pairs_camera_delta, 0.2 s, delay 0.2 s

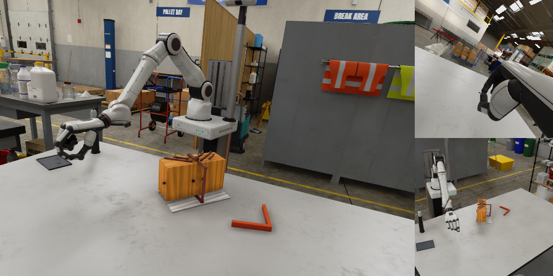R -519 80 869, -31 93 -19, -52 -33 -79, 0, tips 24 56 155, 26 76 157, 9 62 101, -14 58 90, -30 57 81. Base. Camera 503, 10 -95 -30

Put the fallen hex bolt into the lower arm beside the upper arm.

position x=-71 y=+4 z=+34 rotation rx=+1.0 ry=+16.8 rz=+5.4 grip=+1 thumb thumb_x=+0 thumb_y=+0 thumb_z=+0 index index_x=+0 index_y=-1 index_z=-1 middle middle_x=+0 middle_y=+0 middle_z=+0 ring ring_x=+0 ring_y=+0 ring_z=+0 little little_x=+0 little_y=+0 little_z=+0 | base forward=+0 left=+0 turn_left=+0.0
